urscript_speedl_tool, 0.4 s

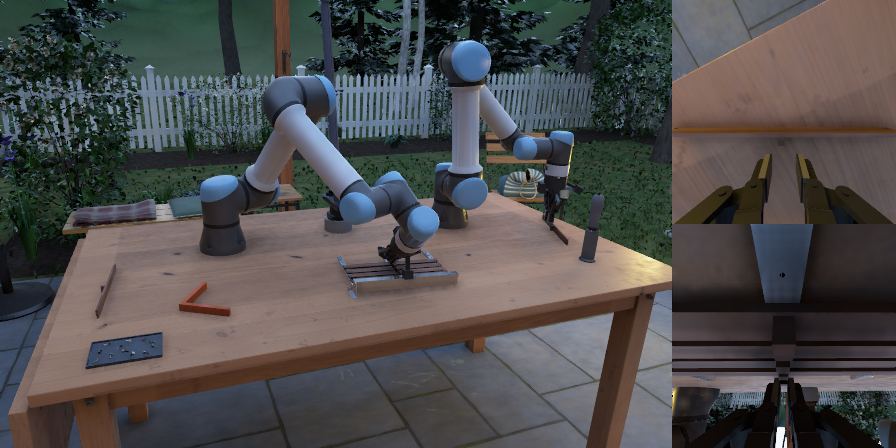R 173 570 1373, -16 64 75, -98 -1 -20, 7. L 774 550 1728, 0 100 1, -11 1 -99, 26. Camera 612, 0 32 95, 100 -1 0

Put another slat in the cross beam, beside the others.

speedl(in_tool([0.007, 0.000, 0.005, 0.00, 0.00, 0.00]), a=5) # right
rq_move(255) # right
speedl(in_tool([0.000, 0.000, 0.000, 0.00, 0.00, 0.00]), a=5) # left
rq_move(178) # left
